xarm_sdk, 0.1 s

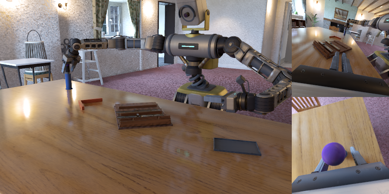R 300 -804 891, 0 -54 -84, -100 0 0, 62. L 400 252 889, 0 -100 -9, -100 0 0, 10. Base. Camera 1312 636 1151, -77 -59 -26, -61 79 0
right.set_servo_cartesian([299.9, -804.0, 890.8, -180.0, -32.5, -89.8])
right.set_gripper_position(479)
left.set_servo_cartesian([400.5, 251.6, 888.8, 179.4, -85.1, -89.1])
left.set_gripper_position(77)
base.move(0.0, 0.0, 0.0)

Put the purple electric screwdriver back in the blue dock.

right.set_servo_cartesian([299.9, -801.5, 892.8, -180.0, -32.5, -89.8])
left.set_servo_cartesian([400.3, 251.6, 889.0, 179.9, -85.2, -89.6])
